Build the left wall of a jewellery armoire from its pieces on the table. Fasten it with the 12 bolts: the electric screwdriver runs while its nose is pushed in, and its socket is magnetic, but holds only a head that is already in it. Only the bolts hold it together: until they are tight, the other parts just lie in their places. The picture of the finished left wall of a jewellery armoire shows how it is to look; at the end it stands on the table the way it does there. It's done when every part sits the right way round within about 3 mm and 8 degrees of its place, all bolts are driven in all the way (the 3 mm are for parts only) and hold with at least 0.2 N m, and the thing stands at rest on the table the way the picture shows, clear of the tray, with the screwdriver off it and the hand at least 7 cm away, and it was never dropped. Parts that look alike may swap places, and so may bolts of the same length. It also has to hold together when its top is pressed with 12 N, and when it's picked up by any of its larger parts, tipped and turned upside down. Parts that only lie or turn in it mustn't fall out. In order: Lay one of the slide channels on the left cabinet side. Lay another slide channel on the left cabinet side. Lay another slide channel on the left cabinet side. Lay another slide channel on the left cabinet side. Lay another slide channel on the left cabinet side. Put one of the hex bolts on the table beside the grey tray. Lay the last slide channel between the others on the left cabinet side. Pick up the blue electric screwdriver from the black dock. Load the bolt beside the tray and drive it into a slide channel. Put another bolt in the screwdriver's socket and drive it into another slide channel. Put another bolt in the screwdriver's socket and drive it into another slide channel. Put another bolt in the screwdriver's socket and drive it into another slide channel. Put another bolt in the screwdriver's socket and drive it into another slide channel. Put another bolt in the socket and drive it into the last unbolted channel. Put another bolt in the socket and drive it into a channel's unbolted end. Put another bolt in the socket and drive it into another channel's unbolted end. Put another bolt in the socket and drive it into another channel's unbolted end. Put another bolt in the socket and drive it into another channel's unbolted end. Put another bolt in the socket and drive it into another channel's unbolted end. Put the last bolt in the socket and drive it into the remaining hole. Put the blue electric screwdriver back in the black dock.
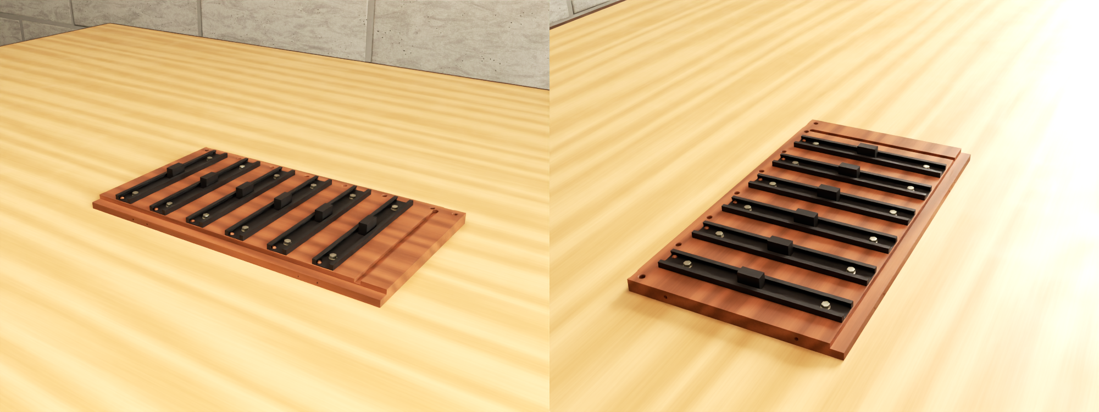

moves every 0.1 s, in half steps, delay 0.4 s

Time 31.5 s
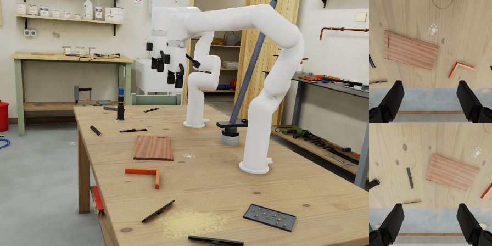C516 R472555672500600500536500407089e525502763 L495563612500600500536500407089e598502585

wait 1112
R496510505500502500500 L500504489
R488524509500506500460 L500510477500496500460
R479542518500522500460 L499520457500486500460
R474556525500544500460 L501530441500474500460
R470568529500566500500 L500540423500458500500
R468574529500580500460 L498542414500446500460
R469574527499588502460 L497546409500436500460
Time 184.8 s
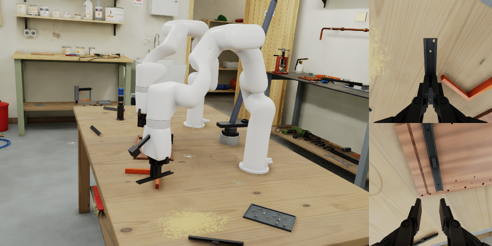C516 R454621666500600500482500402033e514503732 L485620519499600500431500572007e553509583

R402496524499544502500 L492500610501528498500
R403498526499542502500 L494502604500526500500
R403502526500538500500e458530470 L489502605502526501500
R405506527500536500500 L487502604502526501500
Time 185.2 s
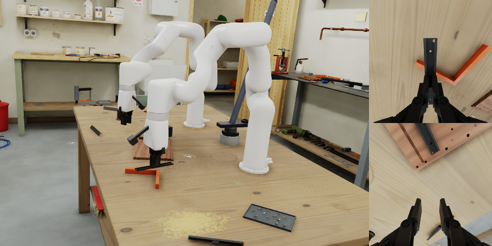C516 R437622671501600500457501410033e506507726 L483620539500600500444500583007e561505588

R413514523500532500500 L489500600500524500500
R424524521499526502500 L491502601501522498500
R448540515499518502500 L490500603500522500500
R471548504500512500500 L492504604500520500500
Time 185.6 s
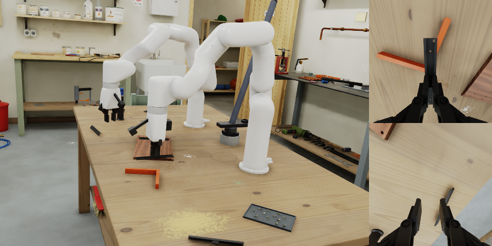C516 R413621677500600500428500431033e496512720 L481621565500600500464500593007e567503591

R490540498 L493514600500518500500
R495524502499502502500 L494530587500514500500
R499510502 L498546557502510501500
L500552523502504501500
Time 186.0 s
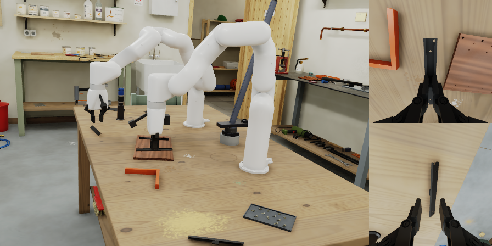C516 R397626681500600500415500447033e487520716 L479621587500600500480500598007e568503594

L502542507
L499524502
hold
hold
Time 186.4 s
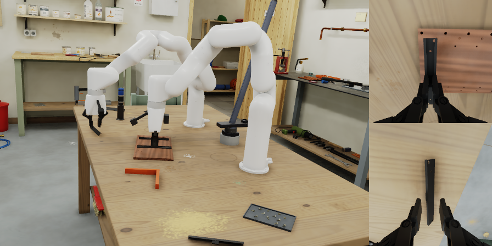C516 R395633682500600500414500449033e484523715 L478627605500600499491501600007e563504598

hold
L501500498
hold
hold
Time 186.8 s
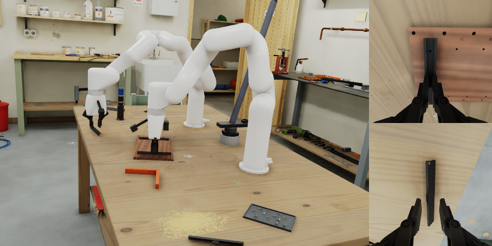C516 R396633681500600500414500449033e484523715 L478633606500600500491500600007e559506600

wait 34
R503500492 L500504500
R509500480 L498508499500502500500
R515502469 L498508499
R517508466 L498504499500500500500
R511514476 L500502500
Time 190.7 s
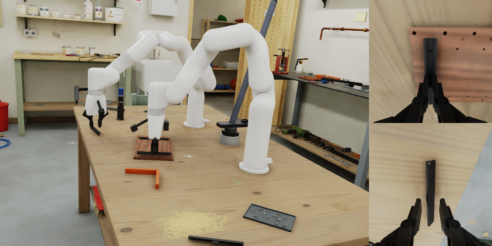C516 R396633681500600500414500449033e484523715 L478633605500600500491500600007e559506599

R507520488 L500502500
R498516499 L500502500
R494508498 L500502500
R492498493 L500504500
